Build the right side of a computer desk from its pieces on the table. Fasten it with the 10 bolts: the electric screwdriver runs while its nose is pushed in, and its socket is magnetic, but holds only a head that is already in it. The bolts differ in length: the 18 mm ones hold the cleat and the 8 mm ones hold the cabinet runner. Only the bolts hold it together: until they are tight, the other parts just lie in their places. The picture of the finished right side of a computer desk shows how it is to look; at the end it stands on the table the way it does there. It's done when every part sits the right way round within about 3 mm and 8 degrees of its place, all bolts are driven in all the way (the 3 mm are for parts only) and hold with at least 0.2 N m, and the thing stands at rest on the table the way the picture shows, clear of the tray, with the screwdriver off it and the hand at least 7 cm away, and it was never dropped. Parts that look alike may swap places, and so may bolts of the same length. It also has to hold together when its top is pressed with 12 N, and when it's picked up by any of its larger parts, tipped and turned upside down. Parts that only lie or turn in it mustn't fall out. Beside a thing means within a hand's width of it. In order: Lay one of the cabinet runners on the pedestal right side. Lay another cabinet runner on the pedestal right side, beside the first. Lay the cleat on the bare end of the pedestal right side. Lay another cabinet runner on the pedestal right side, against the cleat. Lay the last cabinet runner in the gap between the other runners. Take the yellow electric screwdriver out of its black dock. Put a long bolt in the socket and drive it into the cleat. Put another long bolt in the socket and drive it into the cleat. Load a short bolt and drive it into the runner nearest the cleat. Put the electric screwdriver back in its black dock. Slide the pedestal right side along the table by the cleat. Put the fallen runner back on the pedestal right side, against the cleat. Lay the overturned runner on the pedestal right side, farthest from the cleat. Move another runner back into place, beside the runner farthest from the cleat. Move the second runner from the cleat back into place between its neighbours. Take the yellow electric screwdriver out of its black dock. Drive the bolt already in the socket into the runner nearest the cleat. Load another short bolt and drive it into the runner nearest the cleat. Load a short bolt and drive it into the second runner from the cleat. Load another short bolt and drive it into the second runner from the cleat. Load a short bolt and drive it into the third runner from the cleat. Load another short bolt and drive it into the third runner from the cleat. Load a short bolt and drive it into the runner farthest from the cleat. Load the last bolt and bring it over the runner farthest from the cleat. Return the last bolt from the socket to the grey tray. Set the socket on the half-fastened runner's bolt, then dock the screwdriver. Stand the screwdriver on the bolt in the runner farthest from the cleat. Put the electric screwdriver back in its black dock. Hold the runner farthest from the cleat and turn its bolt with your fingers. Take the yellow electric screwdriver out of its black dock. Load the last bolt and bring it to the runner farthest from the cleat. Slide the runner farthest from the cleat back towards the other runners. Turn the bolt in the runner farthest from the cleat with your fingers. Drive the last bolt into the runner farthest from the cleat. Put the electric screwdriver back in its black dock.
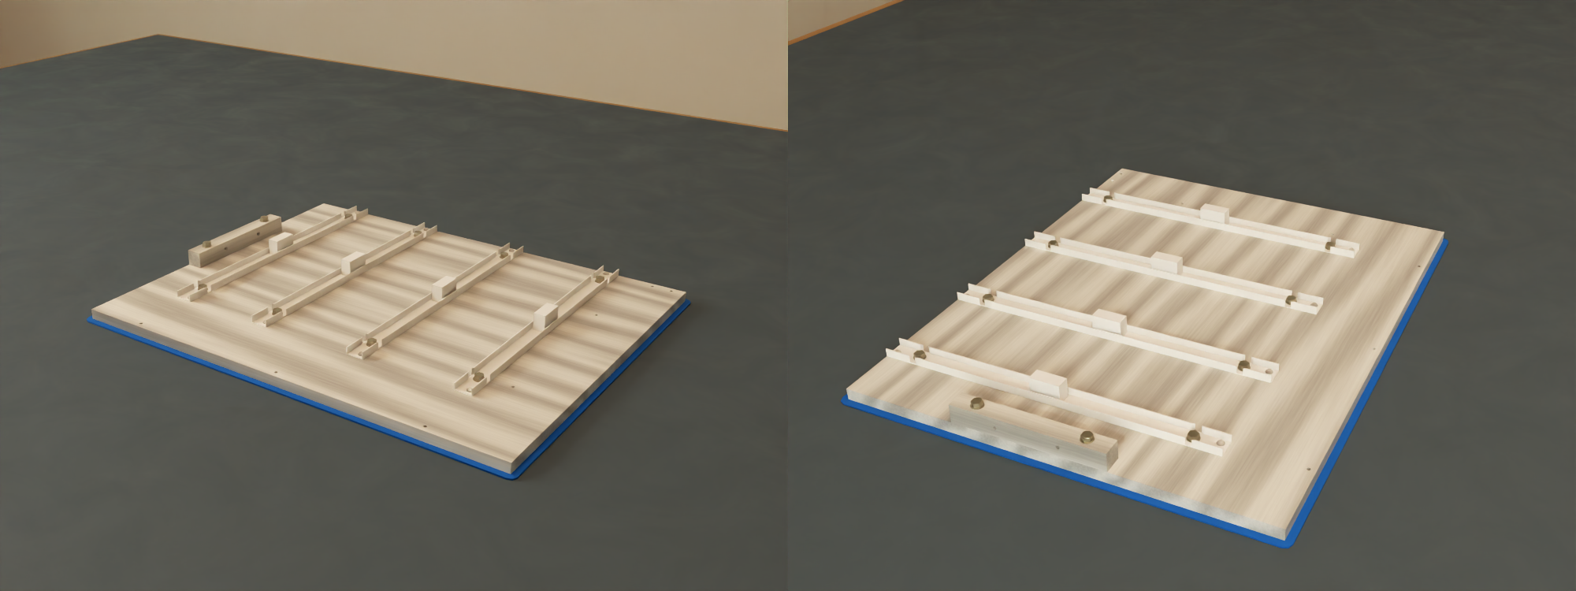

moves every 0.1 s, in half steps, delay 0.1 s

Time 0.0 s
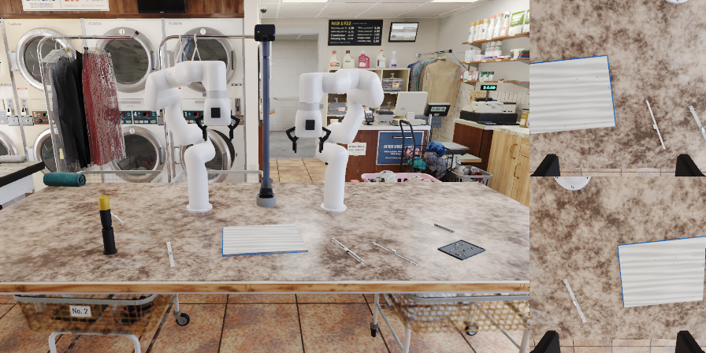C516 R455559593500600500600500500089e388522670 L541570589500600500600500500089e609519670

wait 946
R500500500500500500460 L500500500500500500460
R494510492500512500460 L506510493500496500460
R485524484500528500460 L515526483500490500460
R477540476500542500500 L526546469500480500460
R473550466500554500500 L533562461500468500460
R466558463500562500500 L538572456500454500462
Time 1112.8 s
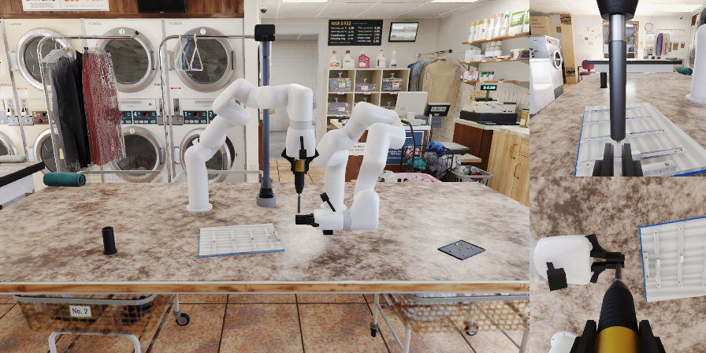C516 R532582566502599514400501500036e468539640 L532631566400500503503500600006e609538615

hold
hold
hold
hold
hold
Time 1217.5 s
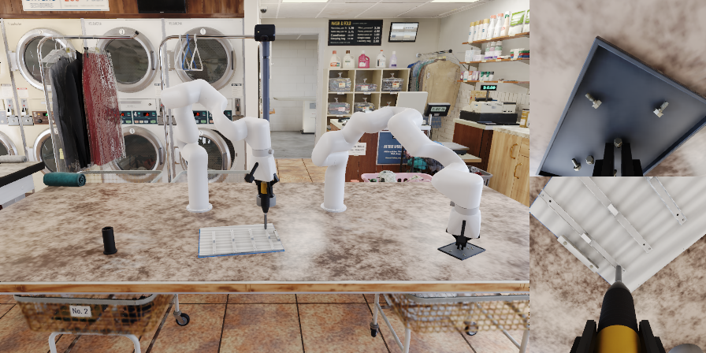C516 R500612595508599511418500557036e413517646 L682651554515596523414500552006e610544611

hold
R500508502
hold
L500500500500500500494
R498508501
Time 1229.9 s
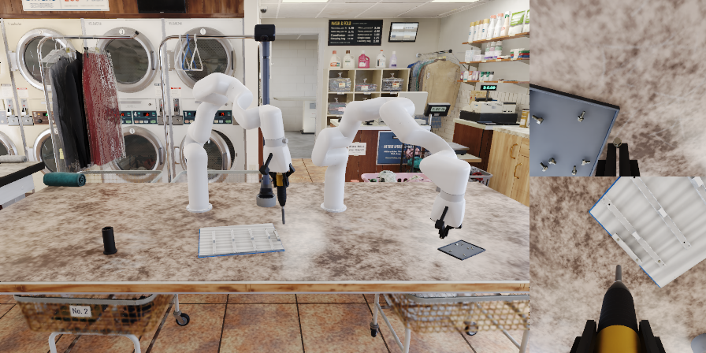C516 R517600580516598510418508556036e447520660 L662640555503598520426489566002e604532620

R536482464494502474500 L403482509497526522500
R523484473495502472500 L401484510497526522500
R512484485495502470500 L401484508495526521500
R501484496494502467500 L401486508494526523500
R489486501492502465500 L403486507492524523500
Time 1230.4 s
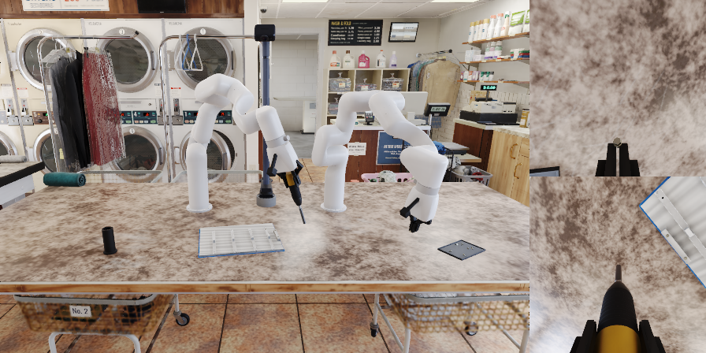C516 R526596571539592505423529556036e447520657 L635636558489598518448479583002e598524630

R486488507494502466500 L403488509492524523500
R484492513494500466500 L401490508491526520500
R492498515495500472500 L403492509491526520500
R502510509498500485500 L405492509488524522500
R511512505500500494500 L405494509488524522500
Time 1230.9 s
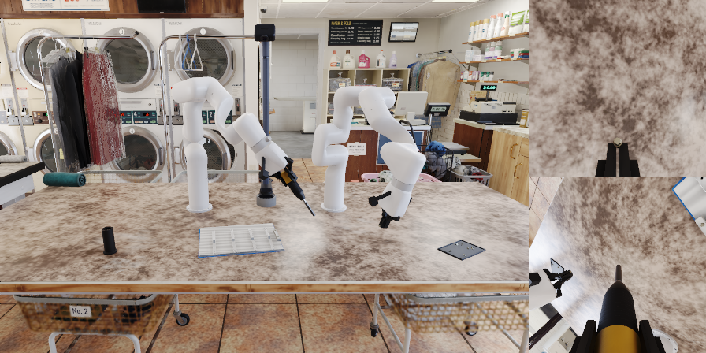C516 R523594572564577499436554554036e424516653 L609633560474595515474478594002e593520638

L401496508486524521500
R499498496 L399496508487524519500
L403496509487522519500
L403498509484524521500
L405500509484524521500
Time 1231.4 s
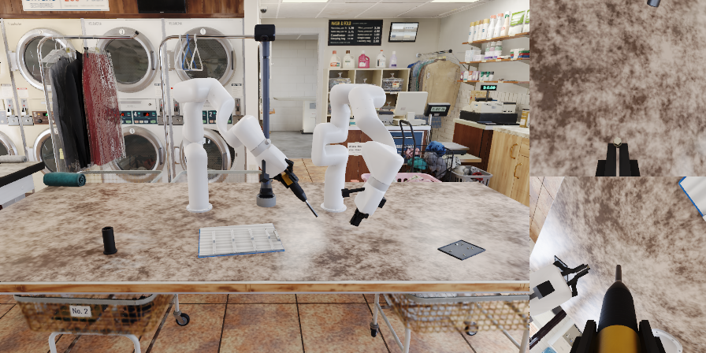C516 R524595573566575499437556554036e426516653 L582631563459591512500487599002e589518643

L411502509485520517500
R500498500500500498500 L422502507488514514500
L443502506494508509500
L457500506
L474502506
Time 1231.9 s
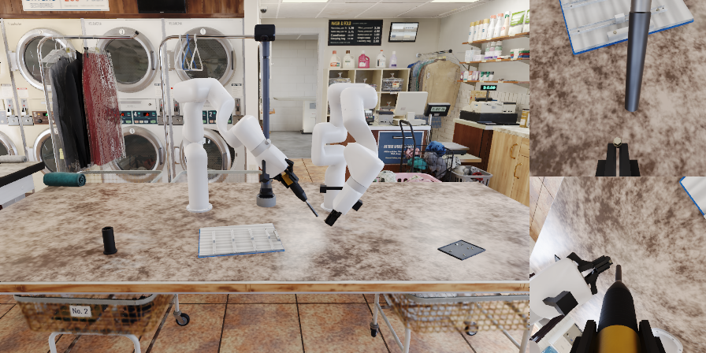C516 R525595573566575499438556554036e426516653 L560632565449585509517500598002e586517645

hold
L498500500
hold
hold
hold
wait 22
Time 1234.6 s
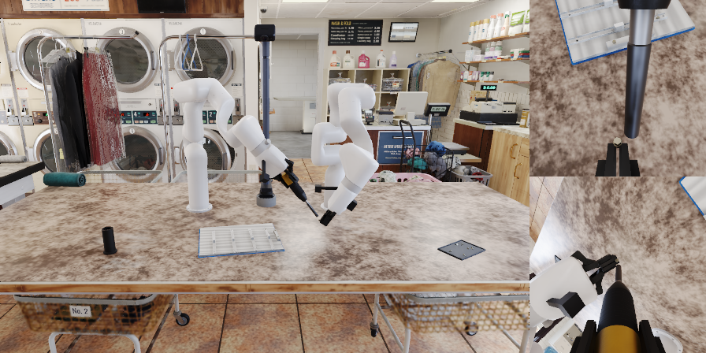C516 R525595573566575499438556554036e426516653 L556632565448585509517500598002e585517645

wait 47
R499500498
R498504491
R499506487
R501506488e536504513
R502506490
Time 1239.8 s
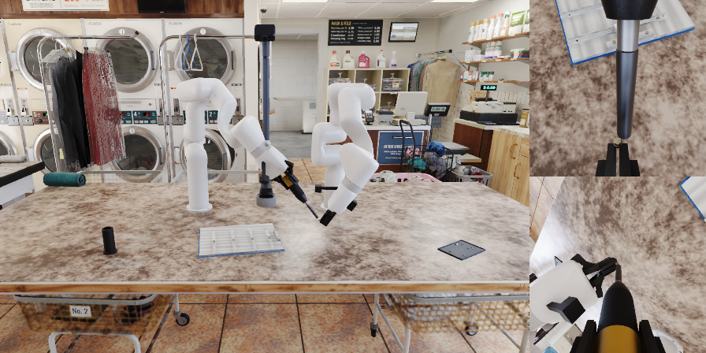C516 R524597571566575499438556555036e429516654 L556632565448585509517500598002e585517645

R505504495
R503506497 L500498500
R504504499
R504502499
R504500499
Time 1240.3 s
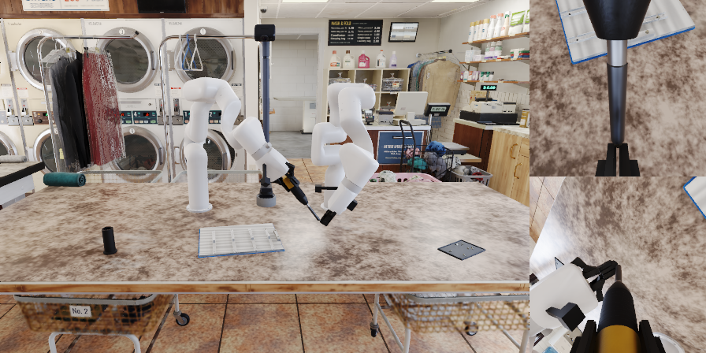C516 R525598570567574499438556555036e436517657 L557632565449585509517500599002e585517645

R506500500
R508498500
R508498502502504499500
R506500501511516497500
R504502501518526494500
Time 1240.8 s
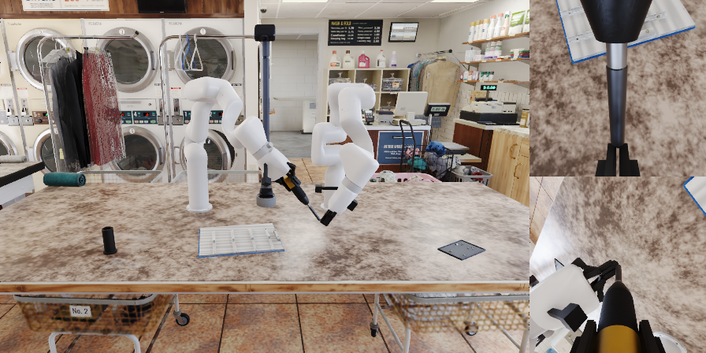C516 R526598570566575499439555557036e437517657 L557632565449585509517500599002e585517645

R504502501520530495500
R502502500522530495500
R502502500522530495500
R501502502522530493500
R501502502522532495500
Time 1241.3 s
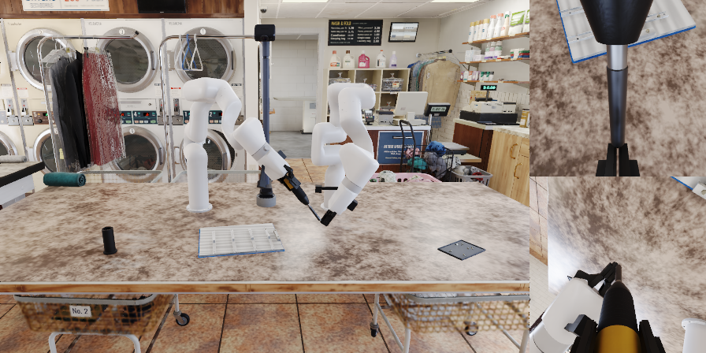C516 R526598570568573496460542582036e436517657 L557632565449585509517500599002e585517645

R502502500522530495500
R502502500522530495500
R502502500522530495500
R502500500522530495500
R500500500522530493500
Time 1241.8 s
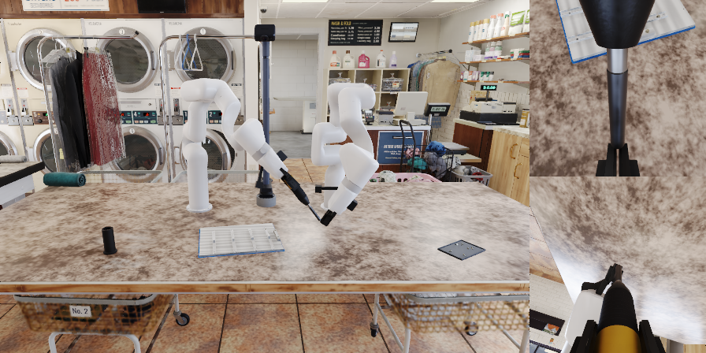C516 R527598570569572492486524596036e433516656 L557632565449585509517500599002e585517645

R502500500522532495500
R501500502522532495500
R501500502522530495500
R500500500518526494500
R500498500509514496500
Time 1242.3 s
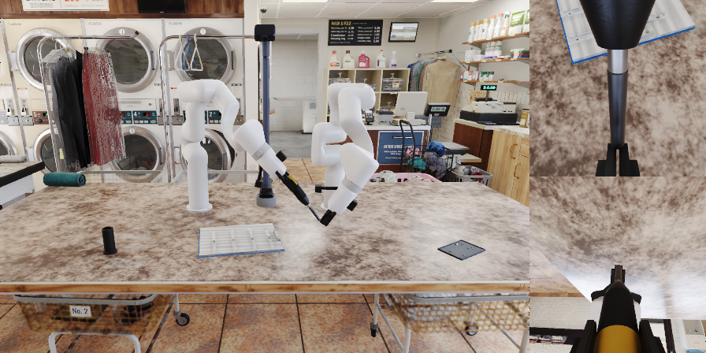C516 R526598570569571488514503599036e430516655 L556632565449585509517500598002e585517645

hold
R500498500
hold
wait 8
R500498500
hold
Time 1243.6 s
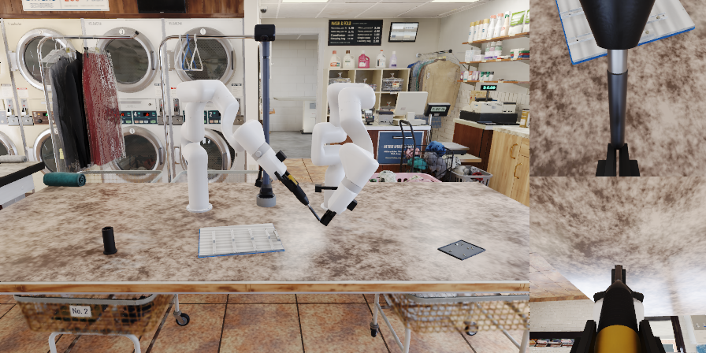C516 R526598570569571487518501598036e429516655 L556632565449585509517500598002e585517645

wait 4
L500500500500500500514
L500500500500500500508
hold
hold
hold
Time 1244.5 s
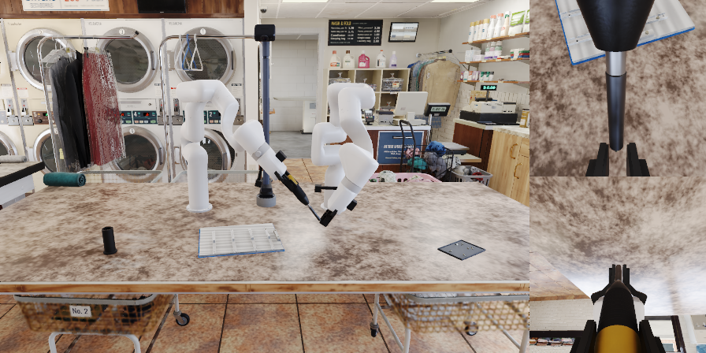C516 R526598570569571487518501598036e428516655 L556632565449585509518500598014e585517645

hold
hold
hold
hold
hold
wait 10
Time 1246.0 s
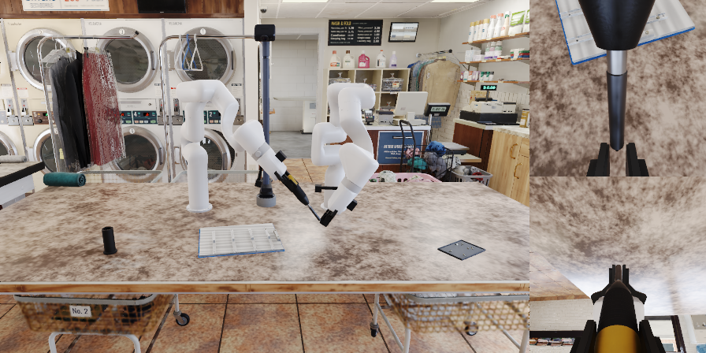C516 R526598570569571487518501598036e428516655 L556632565449585509517500598014e585517645

hold
hold
hold
hold
hold
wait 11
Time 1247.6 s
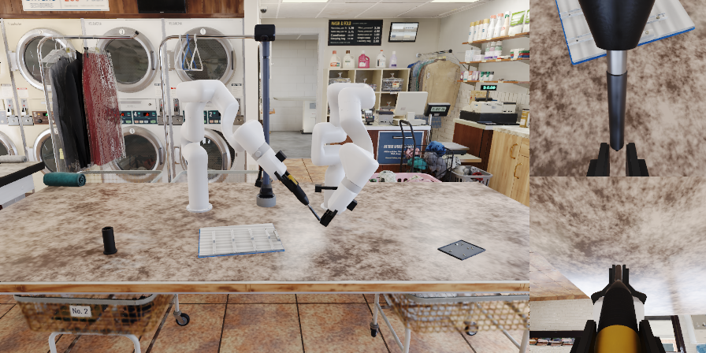C516 R526598570569571487518501598036e428516655 L556632565449585509517500598014e585517645

hold
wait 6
R494492500500498502500 L511504499
R484484500500496506500e450500471 L528508495500500500496
R481484493497490514500 L546508491502494499500
R484494492495482519500 L552504490507486498495
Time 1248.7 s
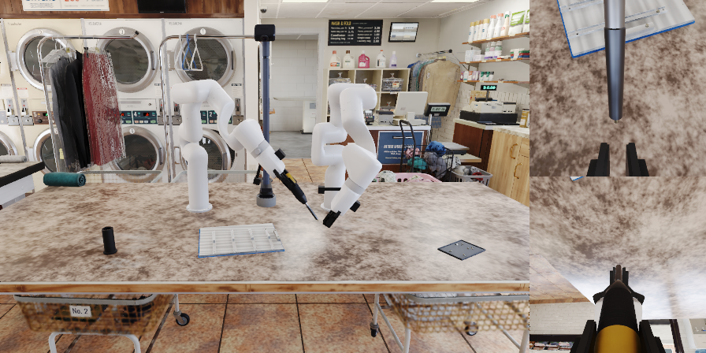C516 R524596570566574488516502599036e423516652 L560633565449585509517500599014e586517644

R487498493494478525500 L556502491514474495504
R483500485493480527500 L556498491520462493500
R485500486494478525500e571508528 L556496489525452490500
R487500486494476523500 L563498489528444488500
R485500484494474523500 L565500489530440489500
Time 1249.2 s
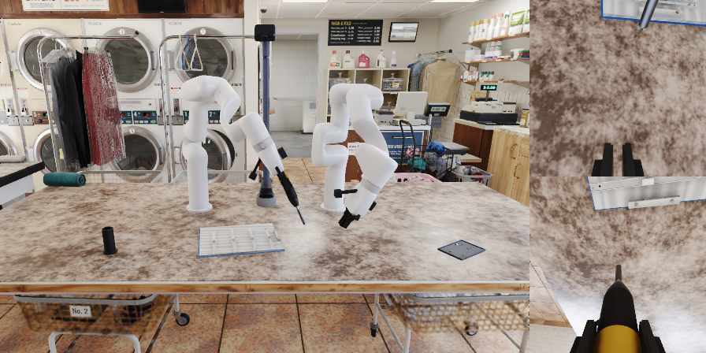C516 R520597567549587495494509599036e434517657 L575633562452587507483483597007e588518643

R485502484494474523500 L567500488530440489500
R485504486495472521500 L567500488530438489500
R485504486497472520500 L565502489527438490500
R482504483498472518500 L565502488525438490500
R483504485498470516500 L563504489525440490500
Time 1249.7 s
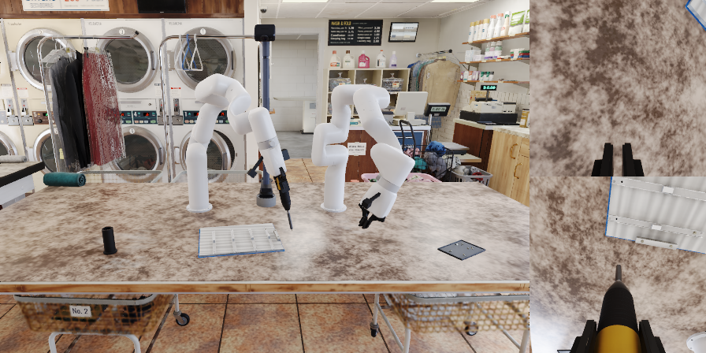C516 R516598563530595502467509594036e449521657 L594633559457590504432464564007e591519641

R483504485498470516500 L565502488525438490500
R484504483499468514500 L566506490525436492500
R485504484499468512500 L565506488522438493500
R482504483498468510500 L565508488522438493500
R484506483498468508500 L565510489522438493500
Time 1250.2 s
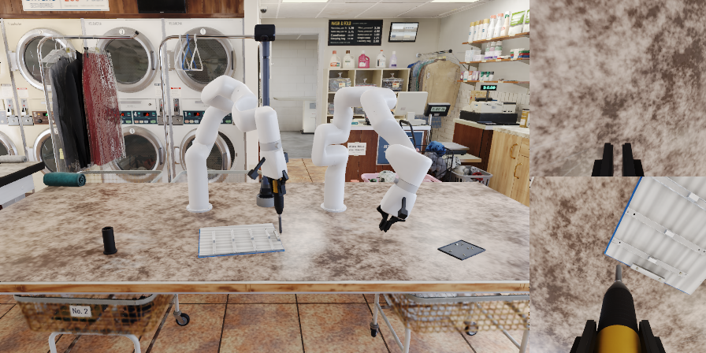C516 R511600559515599507440504580036e456526652 L612634555462593501408462505007e594521636

R482506483498466508500 L565508488520436493500
R485508486499468504500 L563508487520436493500
R487510484500474502500 L565510489520436493500
R490516489500482502500 L565512489518436492500
R497520497 L567512488518436494500
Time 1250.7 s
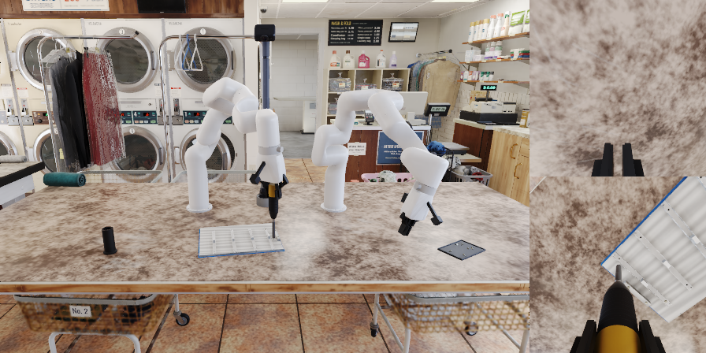C516 R507603555508599509420501559036e458528647 L629637553468595499422473444007e598524630

R498516500500498500500 L563512489517436496500
R498508500e510506502 L565514489516434496500
L559512488514440495500
L550512490511450497500
L549514492511450497500
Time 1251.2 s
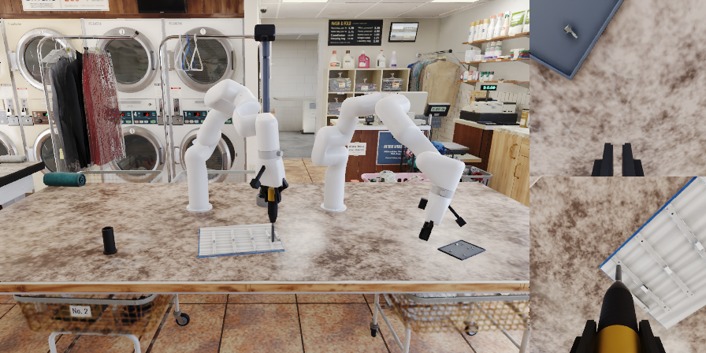C516 R507606555508599509418501558036e460530647 L647641549474596496470488405007e602530622

L560514490511442497500
L563516489511436497500
L565518488511436497500
L552516490509446498500
L541512494507458498500
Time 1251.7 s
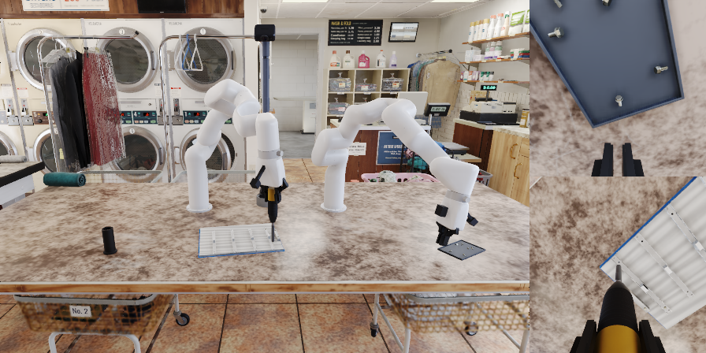C516 R507606555508599509418501558036e460530647 L662645546479598493521498402007e605536616

L524506496502476499500
L509504498
hold
hold
hold
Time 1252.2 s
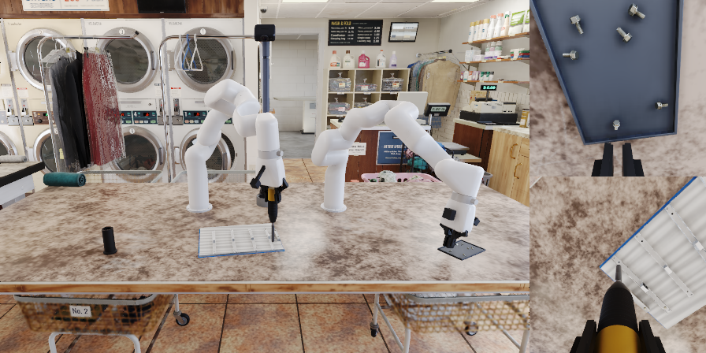C516 R507606555508599509418501558036e460530647 L667646546480598492535499406007e607539614

hold
hold
hold
hold
hold
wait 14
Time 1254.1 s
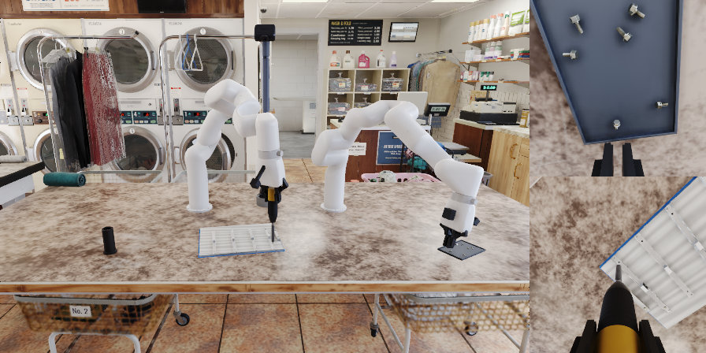C516 R507606555508599509418501558036e460530647 L667646546481598492535499406007e607539614

hold
hold
hold
hold
hold
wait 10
